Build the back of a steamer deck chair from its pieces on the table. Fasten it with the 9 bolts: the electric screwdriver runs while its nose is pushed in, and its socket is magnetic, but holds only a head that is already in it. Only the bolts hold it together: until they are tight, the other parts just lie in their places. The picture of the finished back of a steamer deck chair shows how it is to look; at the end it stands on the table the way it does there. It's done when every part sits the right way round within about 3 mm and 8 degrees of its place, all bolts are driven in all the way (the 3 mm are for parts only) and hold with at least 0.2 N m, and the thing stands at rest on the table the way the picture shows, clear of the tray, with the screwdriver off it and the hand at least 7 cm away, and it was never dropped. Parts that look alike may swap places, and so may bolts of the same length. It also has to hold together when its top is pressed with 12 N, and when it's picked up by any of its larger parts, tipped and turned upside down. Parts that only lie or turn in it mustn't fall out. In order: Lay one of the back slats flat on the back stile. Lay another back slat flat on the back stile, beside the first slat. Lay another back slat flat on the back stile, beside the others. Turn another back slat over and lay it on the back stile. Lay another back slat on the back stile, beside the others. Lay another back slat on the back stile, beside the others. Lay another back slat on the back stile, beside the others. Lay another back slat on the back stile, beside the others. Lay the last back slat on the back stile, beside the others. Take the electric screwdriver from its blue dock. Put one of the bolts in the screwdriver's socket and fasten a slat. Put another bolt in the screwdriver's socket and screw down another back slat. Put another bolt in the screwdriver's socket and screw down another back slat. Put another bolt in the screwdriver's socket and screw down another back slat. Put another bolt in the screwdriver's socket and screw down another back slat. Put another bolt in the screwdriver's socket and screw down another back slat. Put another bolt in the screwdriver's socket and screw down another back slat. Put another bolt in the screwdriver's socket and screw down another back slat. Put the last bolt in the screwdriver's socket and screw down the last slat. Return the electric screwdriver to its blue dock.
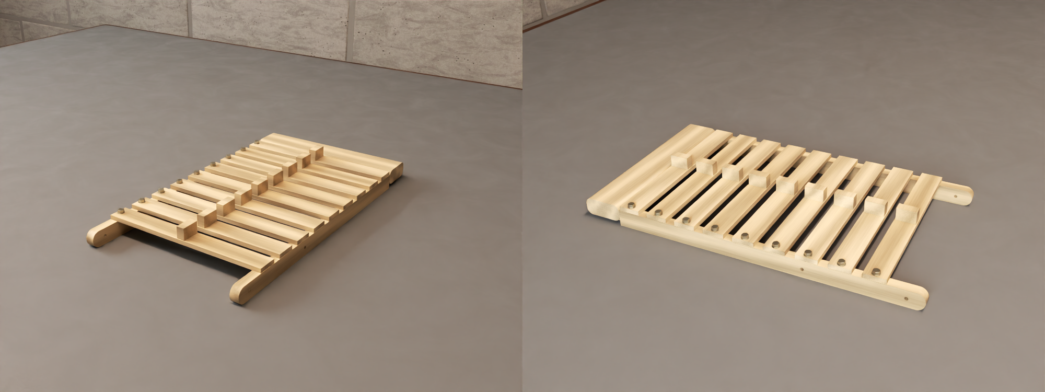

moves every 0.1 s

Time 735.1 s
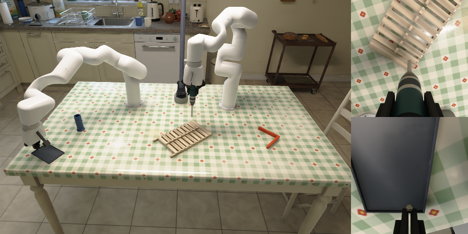C534 R318705494481598511450500413002e388612571 L523655546500600500405500532034e594578625

R537487508496492492500
R543492511496490493500
R547494512497489493500
R548492512498488493500
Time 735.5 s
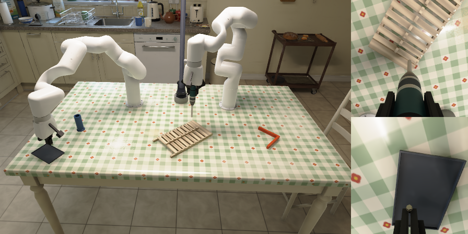C534 R336701498490599503462499407002e393599580 L523655546500600500405500532034e594578624

R549492511498488492500
R549494513499489492500
R547493512499489493500
R549492512499489493500
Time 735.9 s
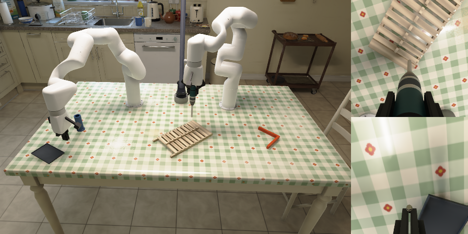C534 R357698503500600500479500402002e400590588 L523655546500600500405500532034e594578624

R548494512499489492500
R547495513500489492500
R548495512500489492500
R549496511500491492500
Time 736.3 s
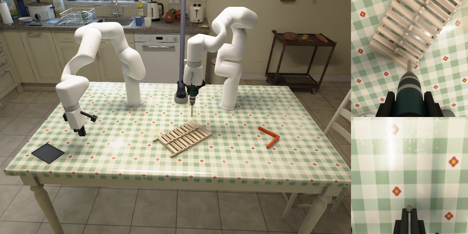C534 R377695507511599499495500400002e407584594 L523655546500600500405500532034e594578624

R550499513500492490500
R550500512500493490500
R548502511501495490500
R550502509501495489500
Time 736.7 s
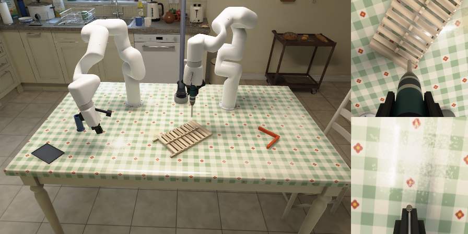C534 R399695512524597501506500400002e413581598 L523655546500600500405500532034e594578624

R549502507501495489500
R550501503501495489500
R550501500502495490500
R551501499502495489500
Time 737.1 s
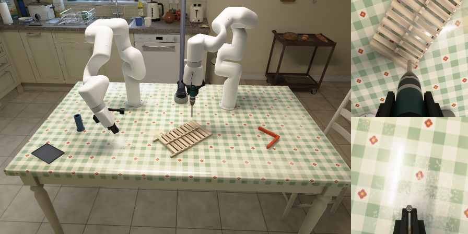C534 R420696513539592505513500401002e415581598 L523655546500600500405500532034e594578625

R551501501502495490500
R551501503502495490500
R549501505502496490500
R550502508502496490500
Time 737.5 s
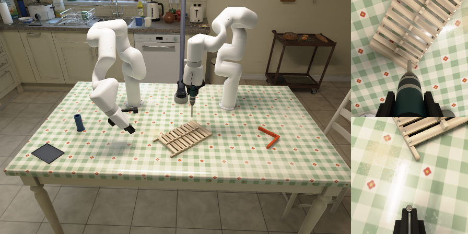C534 R442696514551585511520501402002e415582594 L523655546500600500405500532034e594578625

R548502510502496491500e497503493
R550501511502495490500
R548501514502496490500
R546501517502496491500
